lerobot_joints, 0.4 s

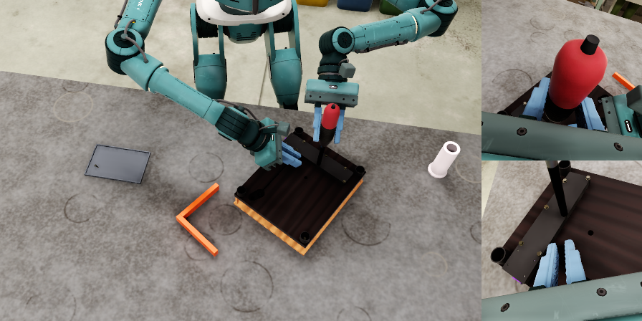R joints 87 21 -99 75 -57 42 -47, 549 57 826, 7 73 -68, 100 -10 1, 11. L joints 85 42 -79 113 -142 68 65, 582 109 958, 83 -19 -52, -22 -98 0, 34. Torso joints 264. Base. Camera 1181 -144 1830, -54 6 -84, 10 100 0
{"right_j1.pos": 87.4, "right_j2.pos": 21.0, "right_j3.pos": -99.2, "right_j4.pos": 75.2, "right_j5.pos": -57.1, "right_j6.pos": 41.5, "right_j7.pos": -47.4, "right_grip.pos": 10, "left_j1.pos": 85.1, "left_j2.pos": 41.9, "left_j3.pos": -79.1, "left_j4.pos": 113.4, "left_j5.pos": -142.4, "left_j6.pos": 67.8, "left_j7.pos": 64.8, "left_grip.pos": 31, "t1.pos": 263.9, "forward.pos": 0.0, "left.pos": 0.0, "turn_left.pos": 0.0}

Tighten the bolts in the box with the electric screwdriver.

{"right_j1.pos": 87.1, "right_j2.pos": 20.7, "right_j3.pos": -99.6, "right_j4.pos": 74.8, "right_j5.pos": -57.3, "right_j6.pos": 41.7, "right_j7.pos": -47.5, "right_grip.pos": 10, "left_j1.pos": 84.3, "left_j2.pos": 41.9, "left_j3.pos": -79.4, "left_j4.pos": 113.4, "left_j5.pos": -143.4, "left_j6.pos": 67.4, "left_j7.pos": 65.2, "left_grip.pos": 9, "t1.pos": 263.5, "forward.pos": -0.1, "left.pos": 0.0, "turn_left.pos": 0.0}
